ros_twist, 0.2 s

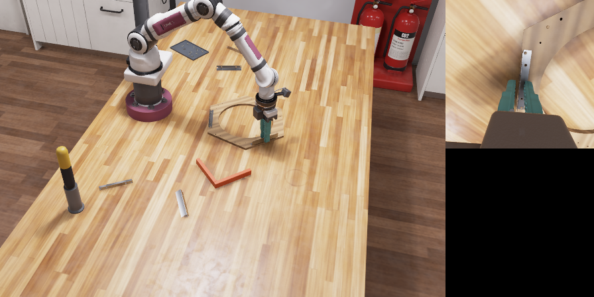R 452 -82 30, 5 4 -100, -67 74 -1, 12. Camera 603 -1361 1107, -17 73 -66, 97 25 2

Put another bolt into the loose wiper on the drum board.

twist: {linear: {x: -0.001, y: 0.000, z: 0.057}, angular: {x: 0.00, y: 0.00, z: 0.00}}
gripper: {position: 0.012}
